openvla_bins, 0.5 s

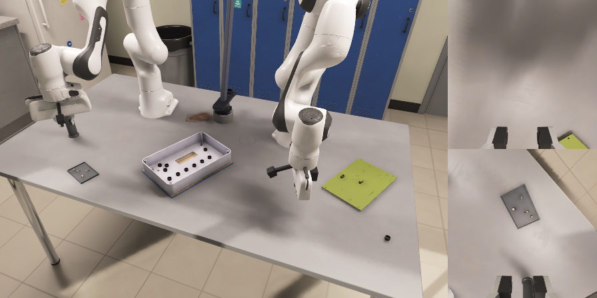R -587 -98 1253, 1 81 59, -93 23 -29, 21. L 247 130 1126, 0 80 59, 4 -59 80, 30. Camera 880, -1 -81 -59

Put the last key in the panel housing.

128 128 128 128 128 128 66 210 152 97 127 102 108 88
